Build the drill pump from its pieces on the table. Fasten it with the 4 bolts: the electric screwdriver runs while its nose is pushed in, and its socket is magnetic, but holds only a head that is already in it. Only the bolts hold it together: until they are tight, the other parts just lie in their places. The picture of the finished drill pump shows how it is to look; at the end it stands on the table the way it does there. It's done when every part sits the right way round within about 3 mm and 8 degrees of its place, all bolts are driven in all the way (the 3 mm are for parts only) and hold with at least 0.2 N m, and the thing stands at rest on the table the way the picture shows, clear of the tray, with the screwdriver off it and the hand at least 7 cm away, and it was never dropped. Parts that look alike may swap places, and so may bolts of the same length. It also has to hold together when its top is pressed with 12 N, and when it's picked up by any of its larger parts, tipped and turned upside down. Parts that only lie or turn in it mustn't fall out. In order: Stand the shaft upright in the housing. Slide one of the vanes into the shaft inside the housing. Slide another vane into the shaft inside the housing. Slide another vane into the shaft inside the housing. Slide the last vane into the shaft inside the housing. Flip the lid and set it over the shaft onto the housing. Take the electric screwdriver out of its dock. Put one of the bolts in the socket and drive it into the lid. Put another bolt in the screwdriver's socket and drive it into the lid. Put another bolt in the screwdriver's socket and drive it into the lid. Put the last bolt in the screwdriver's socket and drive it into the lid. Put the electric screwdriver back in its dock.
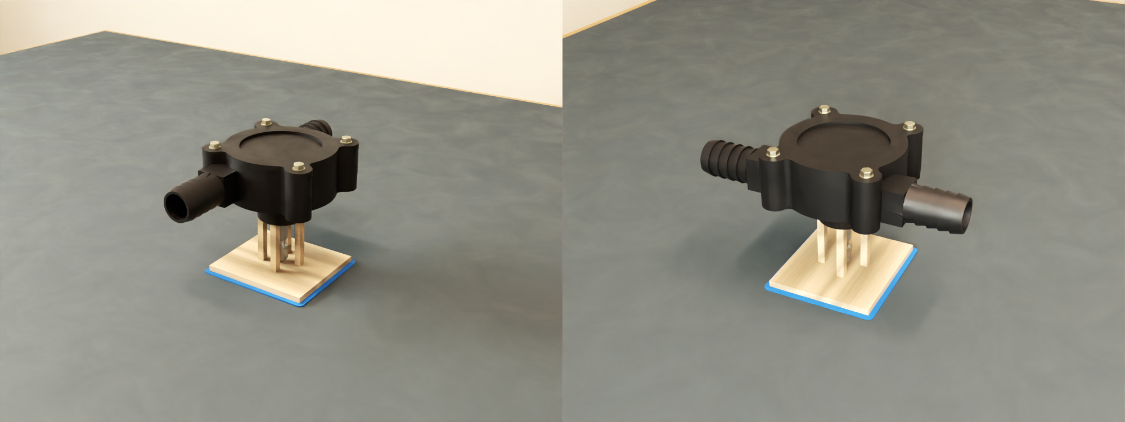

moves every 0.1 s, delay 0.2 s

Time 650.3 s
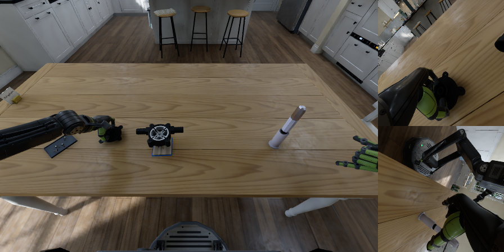C550 R632611317456554571431530434070t515488623i516603625m506543574r490540566l479539559e634552240 L409642357500600500493500400022t517478607i517428607m506455562r490457556l478458551e374564270 E500550

Lt500491498
hold
hold
hold
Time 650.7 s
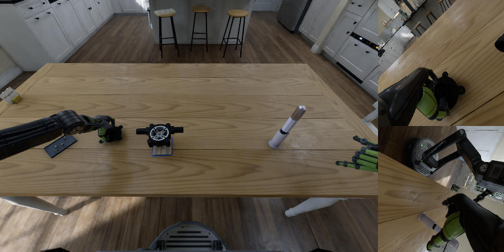C550 R632611317456554571431530434070t515488623i516603625m506543574r490540566l479539559e634552240 L409642357500600500493500400022t517478606i517428607m506455562r490457556l478458551e374564270 E500550

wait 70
L500498499
L500492500499499498500
L500482502498497496500
L504472503496494495500
